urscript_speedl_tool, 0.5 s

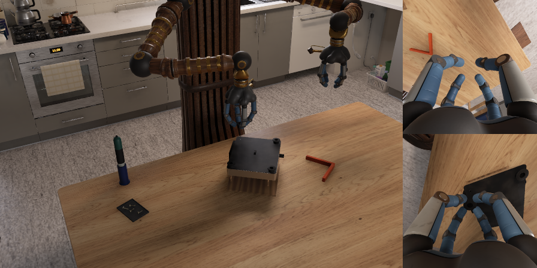R 136 862 1528, -1 100 1, 18 1 -98, 28, tips 0 -23 179, 23 0 179, 0 25 179, -25 0 178. L 575 773 1724, 0 100 0, -43 0 91, 44, tips 0 32 179, 32 0 179, 0 -32 179, -32 0 179. Base. Camera 1832, -2 51 86, 100 4 0

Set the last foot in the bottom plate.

speedl(in_tool([0.007, -0.001, 0.024, -0.01, -0.01, 0.01]), a=5) # right
rq_move(237) # right
set_thumb([0.000, 0.000, 0.000]) # right
set_index([0.000, 0.000, 0.000]) # right
set_middle([0.000, 0.000, 0.000]) # right
set_ring([0.000, 0.000, 0.000]) # right
speedl(in_tool([0.001, 0.001, 0.000, 0.00, 0.00, 0.00]), a=5) # left
rq_move(197) # left
set_thumb([0.000, 0.000, 0.000]) # left
set_index([0.000, 0.000, 0.000]) # left
set_middle([0.000, 0.000, 0.000]) # left
set_ring([0.000, 0.000, 0.000]) # left
set_base([0.000, 0.000, 0.000])
